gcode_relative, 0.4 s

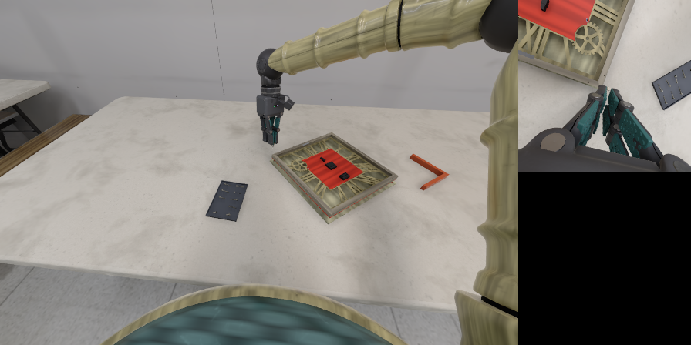R 716 33 865, -22 -5 -97, -65 75 11, 6. Base. Head 6 44. Camera 131 9 1263, 71 8 -70, 11 -99 0

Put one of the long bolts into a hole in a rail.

G91 G1 X28.4 Y-16.5 Z-18.9 A-9.1 B2.5 C-3.5 S6.2
